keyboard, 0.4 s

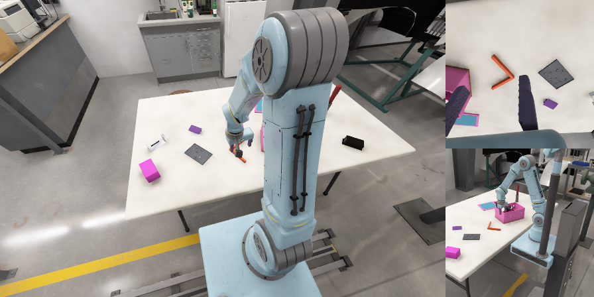R 43 546 440, 0 100 0, -94 0 -35, 72. Base. Camera 1564, 0 78 63, 100 0 0

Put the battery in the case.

> a94 f28 w1 q3
